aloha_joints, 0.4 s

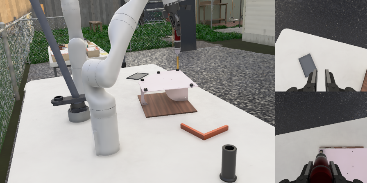R joints 44 49 -7 26 16 98 -57, 560 104 341, 22 -3 -98, -20 -98 -1, 32. L joints 11 -2 27 100 1 57 0, 479 450 381, 40 11 -91, 27 -96 0, 14. Camera -79 -1207 510, 28 91 -32, 95 -31 -6
[0.198, -0.027, 0.473, 1.739, 0.012, 0.992, 0.003, 0.17, 0.767, 0.858, -0.131, 0.460, 0.285, 1.702, -0.989, 0.37]

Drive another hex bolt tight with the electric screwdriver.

[0.198, -0.027, 0.473, 1.739, 0.012, 0.993, 0.003, 0.17, 0.767, 0.855, -0.131, 0.463, 0.285, 1.699, -0.990, 0.26]
